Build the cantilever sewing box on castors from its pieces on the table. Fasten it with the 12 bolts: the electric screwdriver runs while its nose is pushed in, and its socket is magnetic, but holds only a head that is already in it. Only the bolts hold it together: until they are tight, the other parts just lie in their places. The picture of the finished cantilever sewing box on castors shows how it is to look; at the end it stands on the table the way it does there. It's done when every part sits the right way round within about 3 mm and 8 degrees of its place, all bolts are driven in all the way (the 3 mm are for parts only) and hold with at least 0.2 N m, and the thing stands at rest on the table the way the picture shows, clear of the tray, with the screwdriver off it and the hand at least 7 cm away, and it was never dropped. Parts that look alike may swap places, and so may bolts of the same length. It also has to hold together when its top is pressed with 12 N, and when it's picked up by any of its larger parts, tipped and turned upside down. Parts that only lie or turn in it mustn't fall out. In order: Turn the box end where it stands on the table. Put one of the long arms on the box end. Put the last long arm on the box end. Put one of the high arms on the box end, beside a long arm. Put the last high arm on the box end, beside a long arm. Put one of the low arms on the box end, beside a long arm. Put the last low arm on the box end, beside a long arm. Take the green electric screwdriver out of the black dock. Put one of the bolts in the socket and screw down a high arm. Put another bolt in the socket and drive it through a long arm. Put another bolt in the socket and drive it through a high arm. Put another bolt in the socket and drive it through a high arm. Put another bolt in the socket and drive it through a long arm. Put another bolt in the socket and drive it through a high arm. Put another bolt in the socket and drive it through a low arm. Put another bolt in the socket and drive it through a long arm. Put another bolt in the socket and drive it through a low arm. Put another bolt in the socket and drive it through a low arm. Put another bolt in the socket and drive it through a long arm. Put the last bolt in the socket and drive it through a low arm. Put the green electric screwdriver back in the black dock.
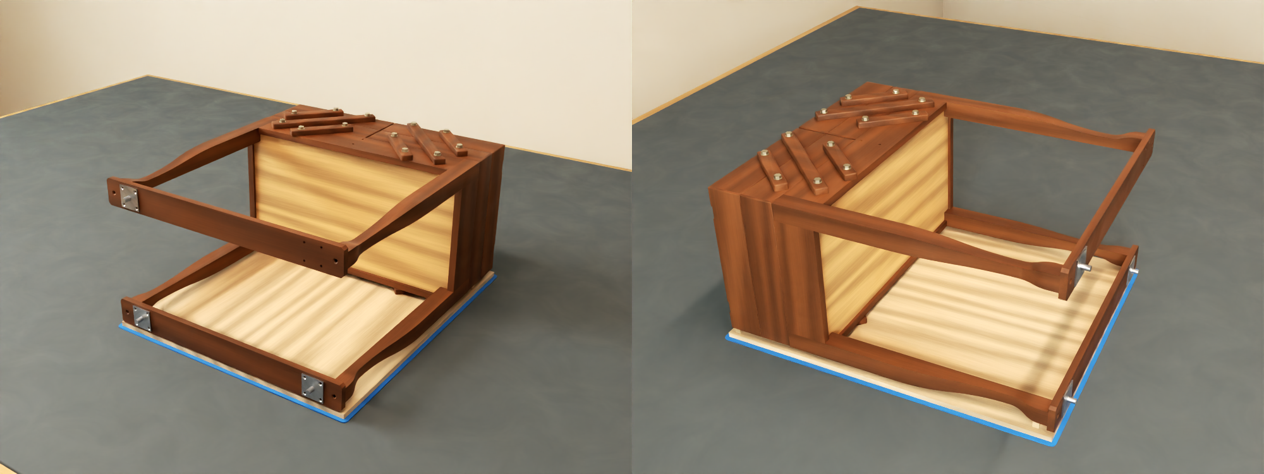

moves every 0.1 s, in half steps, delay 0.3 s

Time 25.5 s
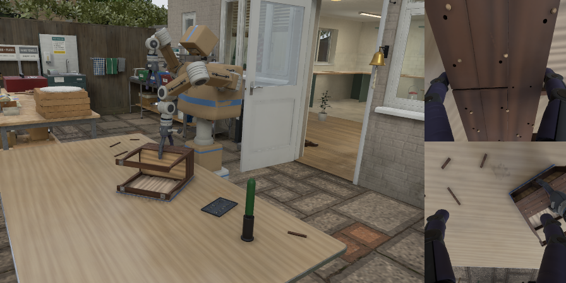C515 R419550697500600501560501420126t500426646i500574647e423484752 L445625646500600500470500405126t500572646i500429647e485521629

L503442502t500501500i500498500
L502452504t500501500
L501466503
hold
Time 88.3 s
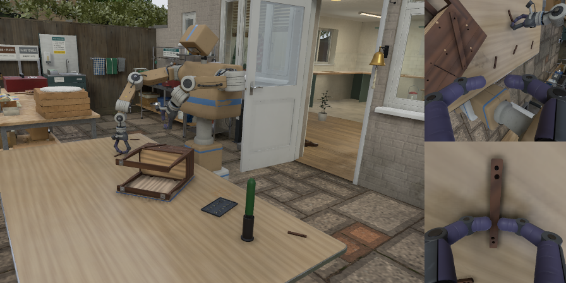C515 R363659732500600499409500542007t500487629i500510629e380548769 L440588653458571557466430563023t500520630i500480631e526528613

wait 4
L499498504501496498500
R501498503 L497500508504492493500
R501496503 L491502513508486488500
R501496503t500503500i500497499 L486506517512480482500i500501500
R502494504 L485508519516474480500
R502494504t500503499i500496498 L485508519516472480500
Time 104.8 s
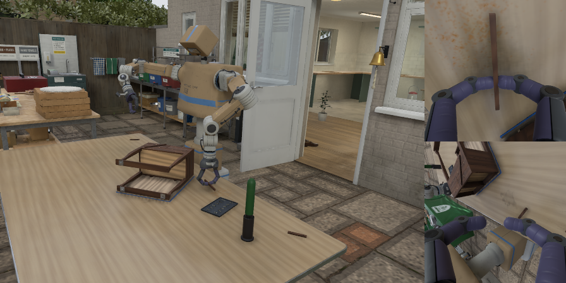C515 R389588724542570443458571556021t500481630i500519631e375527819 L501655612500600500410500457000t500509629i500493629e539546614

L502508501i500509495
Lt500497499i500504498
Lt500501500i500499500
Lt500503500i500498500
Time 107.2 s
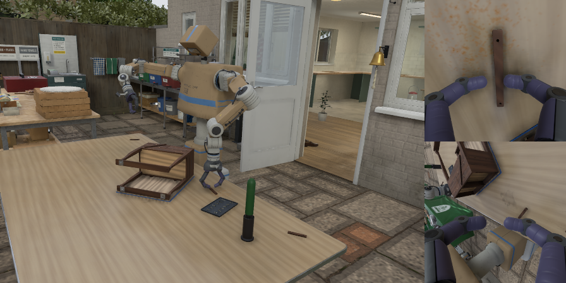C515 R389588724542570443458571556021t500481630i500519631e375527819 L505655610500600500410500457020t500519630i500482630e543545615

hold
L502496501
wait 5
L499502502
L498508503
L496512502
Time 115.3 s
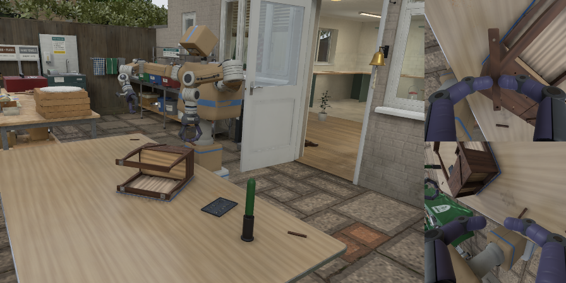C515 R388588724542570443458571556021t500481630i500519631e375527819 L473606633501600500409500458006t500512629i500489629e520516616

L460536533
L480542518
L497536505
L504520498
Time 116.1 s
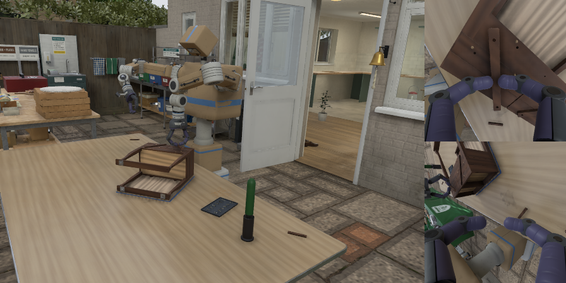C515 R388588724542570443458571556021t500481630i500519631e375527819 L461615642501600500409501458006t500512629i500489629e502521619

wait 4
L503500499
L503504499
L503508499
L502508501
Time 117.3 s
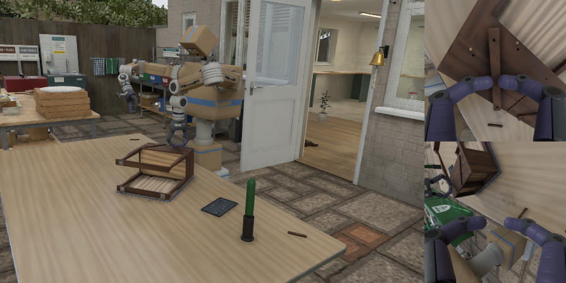C515 R388588724542570443458571556021t500481630i500519631e375527819 L461617642501600499409500458006t500512629i500489629e501523619

L504502501
L503502502
L502502501
L502502501
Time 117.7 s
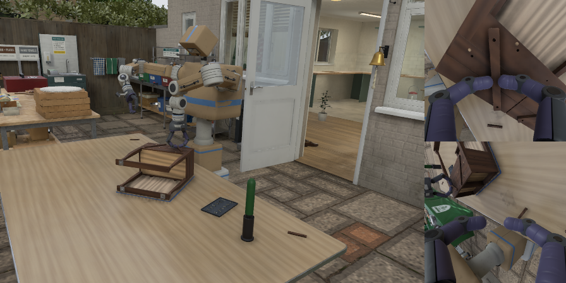C515 R388588724542570443458571556021t500481630i500519631e375527819 L461618642501600500409501458006t500512629i500489629e501523619

L502502501
hold
hold
Lt500493496
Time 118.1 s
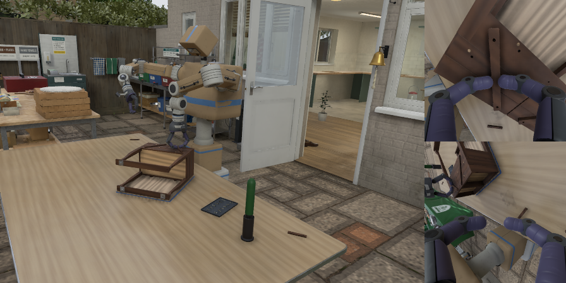C515 R388588724542570443458571556021t500481630i500519631e375527819 L461619642501600500409501457006t500512629i500489629e501524619

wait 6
Lt500497498i500505497
Lt500501500i500500501
Lt500503500i500498500
Lt500505500i500495500
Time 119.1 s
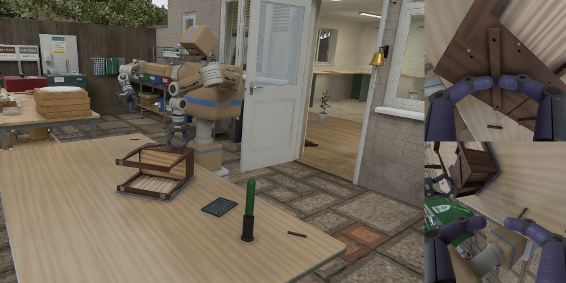C515 R388588724542570443458571556021t500481630i500519631e375527819 L461619642501600500409501457006t500512629i500489629e501524619

hold
hold
Li500498501
Lt500501501i500498501
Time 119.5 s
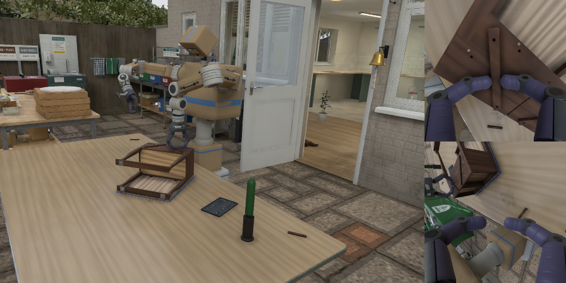C515 R388588724542570443458571556021t500481630i500519631e375527819 L461619642501600500409501457014t500516629i500486629e501524619

L502490501
L502476501
L502464501t500501500i500498500
L500456500e503468507
L500458500t500502500i500498500
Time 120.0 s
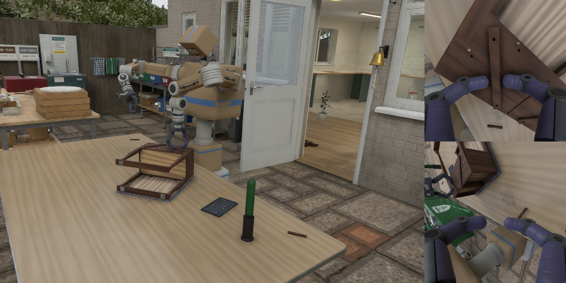C515 R388588724542570443458571556021t500481630i500519631e375527819 L461617642501600500409501457018t500518630i500483630e501523619

L503462499i500498500
L504474501
L503486499
hold
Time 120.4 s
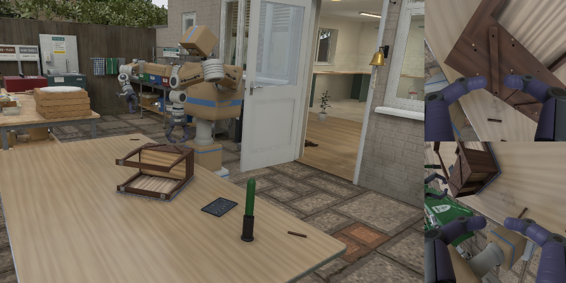C515 R388588724542570443458571556021t500481630i500519631e375527819 L460609642501600500409501458021t500519630i500481630e503517620

hold
hold
hold
hold
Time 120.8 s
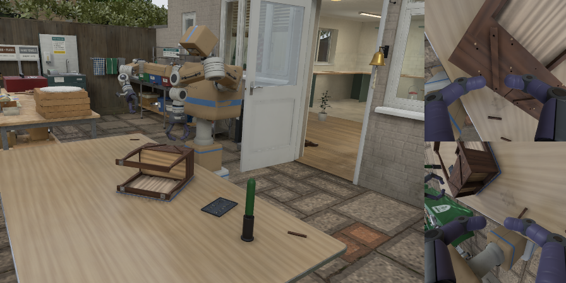C515 R388588724542570443458571556021t500481630i500519631e375527819 L460608642501600500409501457023t500520630i500480630e503516620

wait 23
L502496501
L497492505505500503500
L490486508510500510500
L482480509519500515500
L475472512525500520500
L471468514529500522500
L471468514530500523500
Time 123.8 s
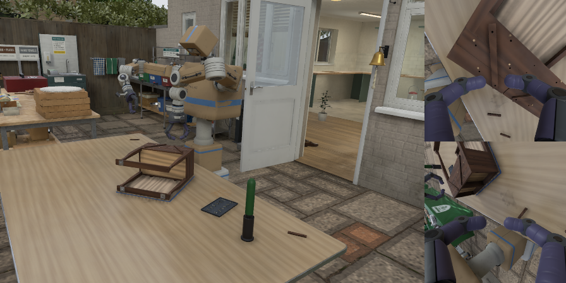C515 R388588724542570443458571556021t500481630i500519631e375527819 L459606643497600505409499458023t500520630i500480630e507517618

L471468514530500523500
L468466515532500524500
L468466515530500523500
L468466515532500524500
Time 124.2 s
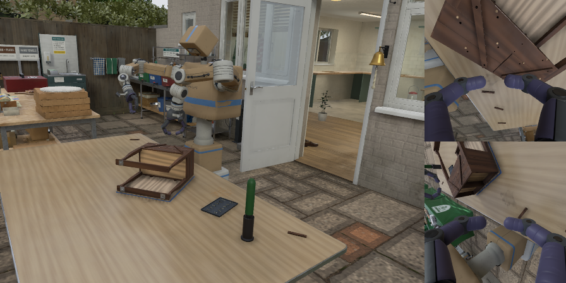C515 R388588724542570443458571556021t500481630i500519631e375527819 L452600646482595525410494457023t500520630i500480630e517520615

L471468514530500523500
L474470514529500522500
L478476511525500517500
L484482509518500512500
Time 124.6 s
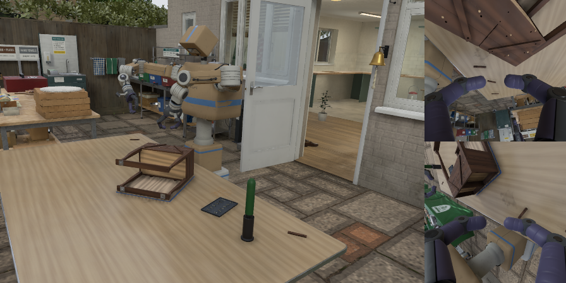C515 R388588724542570443458571556021t500481630i500519631e375527819 L444593650467583545411489455023t500520630i500480630e523525614

L493488507
hold
hold
hold
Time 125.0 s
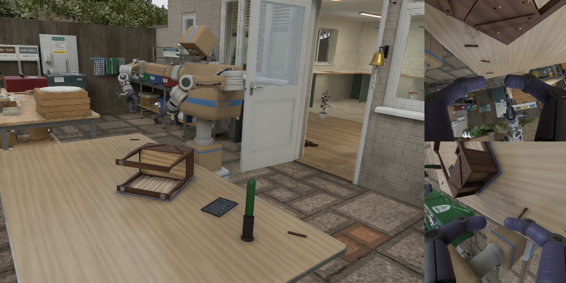C515 R388588724542570443458571556021t500481630i500519631e375527819 L440589652459572556413487453023t500520630i500480630e525528613

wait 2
B498506491
B493519475
L506498499 B489531458
B487537450
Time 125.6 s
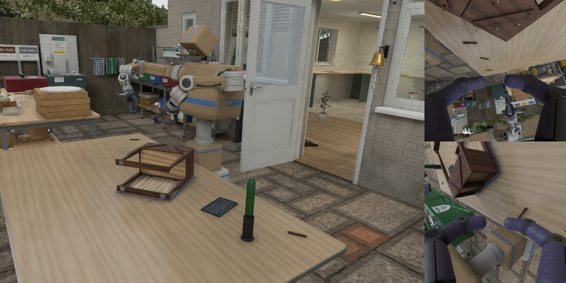C515 R388588724542570443458571556021t500481630i500519631e376527819 L439588652459571557413487453023t500520630i500480630e525528612

B487537450
B490528462
B495514481
L495498506500500500500
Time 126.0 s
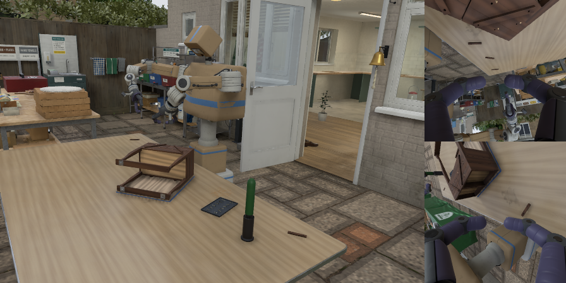C515 R398588729535570438465571561021t500481630i500519631e399527825 L440588651466571561408487464023t500520630i500480630e520528601

hold
hold
hold
hold
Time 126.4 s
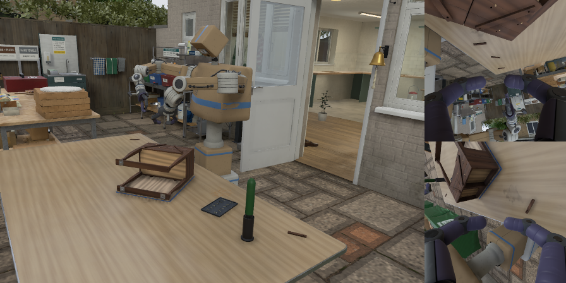C515 R401588730532570436469571563021t500481630i500519631e405527826 L439589651469571563406487469023t500520630i500480630e517528598

hold
hold
hold
hold
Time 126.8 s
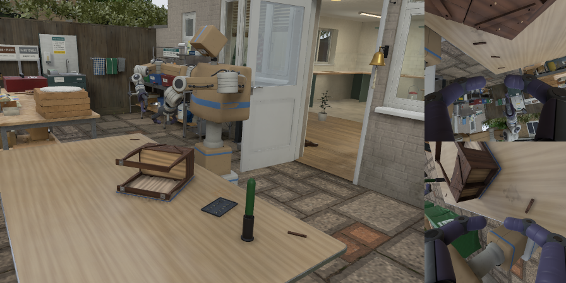C515 R402588730532570436468571563021t500481630i500519631e405527826 L440588650469571563406486469023t500520630i500480630e518528598

hold
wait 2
R500500504
R494506519504502502500
R483516536510502502500
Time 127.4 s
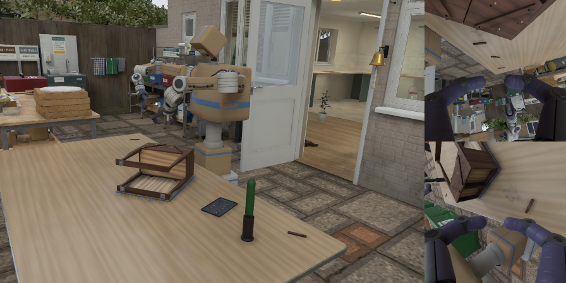C515 R402588730532570436468571563021t500481630i500519631e405527826 L440588651469571563406487469023t500520630i500480630e518528598

R474530556516504503500
R468542571520506505500
R463548582522506505500
R462548584524506506500
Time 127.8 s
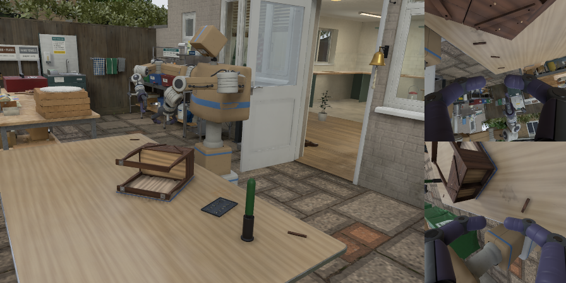C515 R399590735530573439468568566021t500481630i500519631e405527828 L440588651469571563406487469023t500520630i500480630e518528598

R464548585525508507500
R464548585525508507500
R462548584524508506500
R461548586525508507500
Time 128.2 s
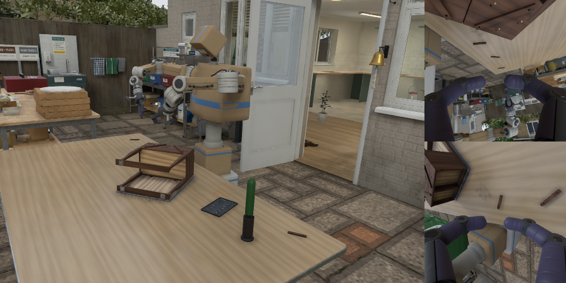C515 R391601752525583450470556577021t500481630i500519631e407528831 L440588651469571563406487469023t500520630i500480630e518528598

R464548585525508509500e497498497
R465548583525508509500
R464546580523508508500
R462548579525508509500
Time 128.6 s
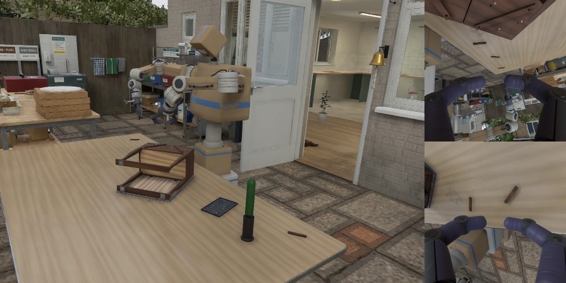C515 R382612770519591463472541587021t500481630i500519631e408529832 L440588651469571563406487469023t500520630i500480630e518528598

R460548578524508511500
R461548577524508511500
R462550579524510511500
R463552576525510513500
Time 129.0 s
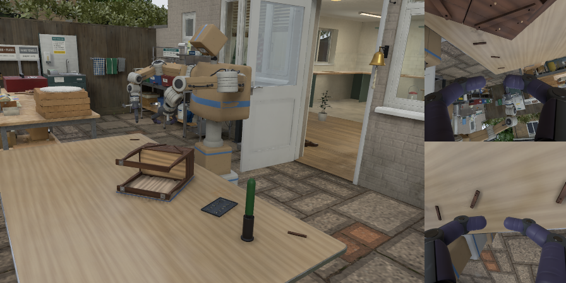C515 R374622787512597477476525594021t500481630i500519631e407530831 L440588651469571563406487469023t500520630i500480630e518528598

R468562565523508513500
R478570549517506510500
R489572528510504507500
R500564511505502504500
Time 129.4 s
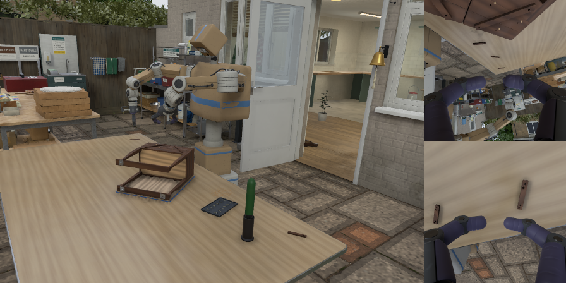C515 R365634803504600493481508598021t500481630i500519631e405535827 L440588651469571563406487469023t500520630i500480630e518528598

R502548501
R503530499
R503512499
R503502499
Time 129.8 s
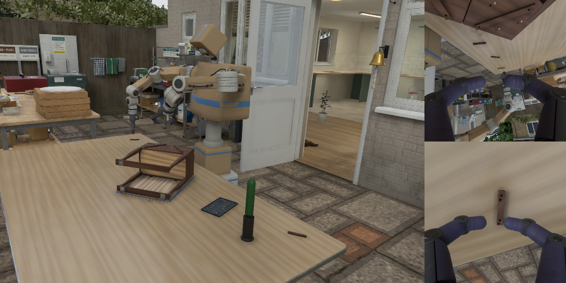C515 R363649809501600500483501599021t500481630i500519631e403543823 L440588651469571563406487469023t500520630i500480630e518528598

hold
hold
hold
hold
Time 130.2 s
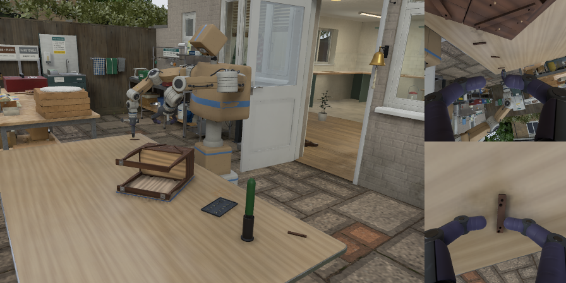C515 R363652809500600499483501599021t500481630i500519631e403545822 L440588651469571563406487469023t500520630i500480630e518528598

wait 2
R504498502
R508506506
R516514509
R518518513
R518516513499498502500
R515514511
R514514508
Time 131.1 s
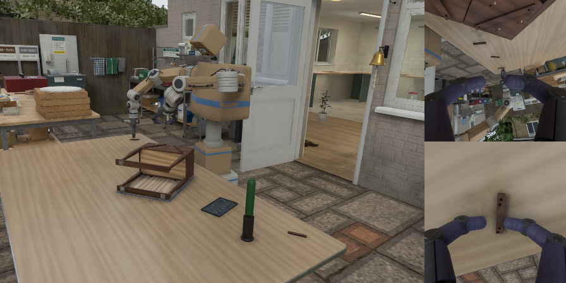C515 R364654810500600500483500599021t500481630i500519631e404546824 L440588651469571563406487469023t500520630i500480630e518528598

R509512504
R504508502
R503504499
R503502499
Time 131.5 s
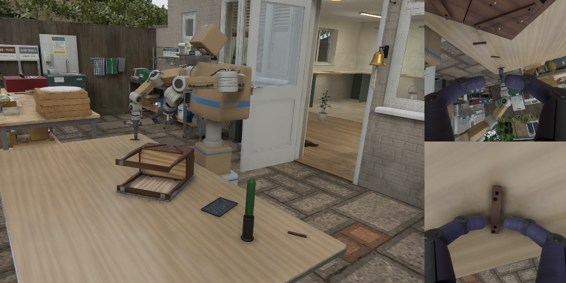C515 R367658812500600499482501598021t500481630i500519631e405548825 L440588651469571563406487469023t500520630i500480630e518528598

hold
hold
hold
hold
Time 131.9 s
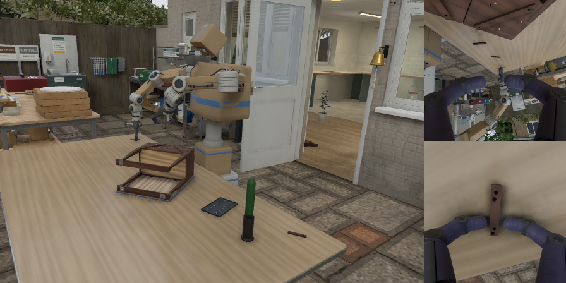C515 R367659812499600499482501598021t500481630i500519630e405548825 L440588651469571563406487469023t500520630i500480630e518528598

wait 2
R503500499
R503498499t500503501i500497501
Rt500501500i500498500
Rt500503499i500495498
Rt500504498i500493497
hold
R502496501t500503499
Rt500503499i500497499
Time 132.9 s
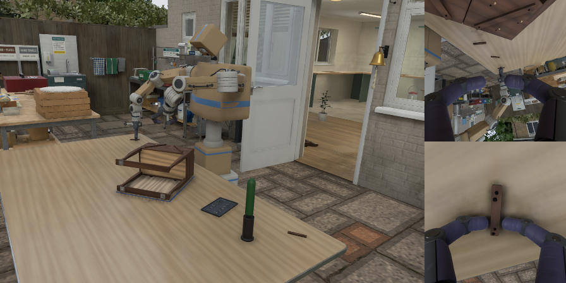C515 R367659812500600499482501598013t500484629i500514629e405548825 L440588651469571563406487469023t500520630i500480630e518528598

hold
Rt500502500i500499500
Ri500498500
hold
hold
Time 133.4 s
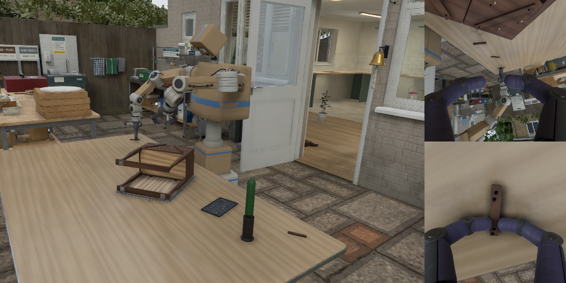C515 R367659812500600499482501598007t500487628i500511628e405548825 L440588651469571563406487469023t500520630i500480630e518528598

Rt500502500i500497500
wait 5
Ri500497499
hold
hold
hold
R503498499 L500498504501498498500
R503494499 L496500509502494495500
R502490501 L493502516504490491500i500501500
R502488501t500503499i500496498 L489506524507484485500
